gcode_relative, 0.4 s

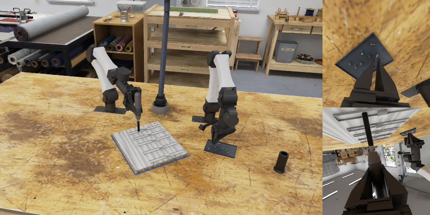R 276 -68 136, 65 70 -31, -73 68 0, 31. L 304 321 26, 0 0 -100, -88 -48 0, 9. Camera 1373 222 798, -86 -14 -49, -17 99 2

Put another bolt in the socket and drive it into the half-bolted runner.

T1 G91 G1 X0.0 Y0.0 Z0.0 A0.0 B0.0 C0.0 S26.6
T2 G91 G1 X-1.6 Y-0.4 Z-11.0 A0.0 B0.0 C0.0 S8.6
